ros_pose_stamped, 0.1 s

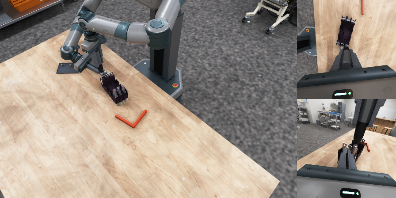R 566 134 103, -36 89 -29, 93 37 0, 5. L 591 148 220, 0 1 -100, 97 26 0, 29. Base. Camera 1005 968 1083, -41 -42 -81, -72 70 0
right_pose: {position: {x: 0.5660, y: 0.1338, z: 0.1033}, orientation: {x: -0.449, y: -0.667, z: -0.334, w: 0.492}}
right_gripper: {position: 0.0049}
left_pose: {position: {x: 0.5907, y: 0.1478, z: 0.2202}, orientation: {x: -0.609, y: -0.793, z: -0.004, w: 0.005}}
left_gripper: {position: 0.0291}
base: {forward: 0.0000, left: 0.0000, turn_left: 0.000}

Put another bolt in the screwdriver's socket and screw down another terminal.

right_pose: {position: {x: 0.5663, y: 0.1336, z: 0.1013}, orientation: {x: -0.451, y: -0.667, z: -0.332, w: 0.491}}
right_gripper: {position: 0.0000}
left_pose: {position: {x: 0.5909, y: 0.1474, z: 0.2171}, orientation: {x: -0.609, y: -0.793, z: -0.001, w: 0.002}}
left_gripper: {position: 0.0002}
base: {forward: 0.0000, left: 0.0001, turn_left: 0.000}
